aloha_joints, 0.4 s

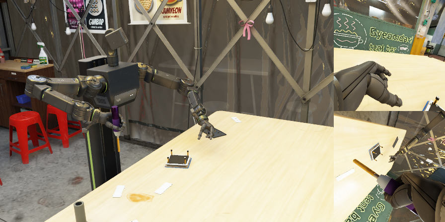R joints 48 111 -64 118 -4 23 9, 461 -414 275, 93 -10 -35, 6 99 -12, 0, tips 13 39 102, 17 44 104, 4 38 101, -10 41 103, -23 39 90. L joints 65 38 -88 84 28 -11 106, 630 40 102, 13 -79 -60, -99 -7 -13, 41, tips 12 -5 106, 17 -76 107, 4 -42 88, -8 -34 55, -18 -33 50. Torso joints 682. Base. Camera 1485 -1502 837, -55 77 -31, 82 57 -5
[1.133, 0.656, -1.542, 1.471, 0.482, -0.198, 1.858, 0.51, 0.012, -0.005, 0.106, 0.017, -0.076, 0.107, 0.004, -0.042, 0.088, -0.008, -0.034, 0.055, -0.018, -0.033, 0.050, 0.843, 1.939, -1.110, 2.060, -0.067, 0.397, 0.159, 0.00, 0.013, 0.039, 0.102, 0.017, 0.044, 0.104, 0.004, 0.038, 0.101, -0.010, 0.041, 0.103, -0.023, 0.039, 0.090, 0.682, 0.000, 0.000, 0.000]

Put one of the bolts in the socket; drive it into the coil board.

[1.133, 0.656, -1.542, 1.471, 0.482, -0.198, 1.858, 0.75, 0.012, 0.011, 0.104, 0.012, -0.089, 0.104, 0.005, -0.037, 0.062, -0.008, -0.034, 0.055, -0.018, -0.033, 0.049, 0.843, 1.942, -1.109, 2.062, -0.066, 0.395, 0.161, 0.00, 0.017, 0.065, 0.087, 0.016, 0.022, 0.091, 0.004, 0.036, 0.100, -0.010, 0.042, 0.103, -0.024, 0.038, 0.089, 0.682, 0.000, 0.000, 0.000]
